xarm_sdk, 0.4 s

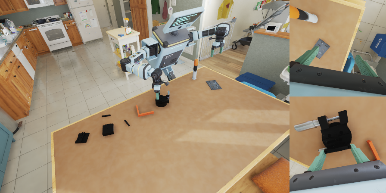R 463 -432 853, 1 0 -100, 76 -65 1, 74. L 441 265 1008, 0 0 -100, 0 100 0, 110. Base. Camera 1269 -931 1617, -71 32 -63, 49 86 -11
right.set_servo_cartesian([463.0, -431.7, 852.5, 179.6, -0.4, 49.3])
right.set_gripper_position(575)
left.set_servo_cartesian([441.2, 265.5, 1008.0, 180.0, 0.0, -180.0])
left.set_gripper_position(850)
base.move(0.0, 0.0, 0.0)

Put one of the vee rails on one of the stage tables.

right.set_servo_cartesian([466.4, -433.1, 835.6, 179.8, 0.1, 49.3])
right.set_gripper_position(499)
left.set_servo_cartesian([440.9, 265.5, 1008.0, 180.0, 0.1, -179.9])
base.move(-0.1, -0.3, 0.0)
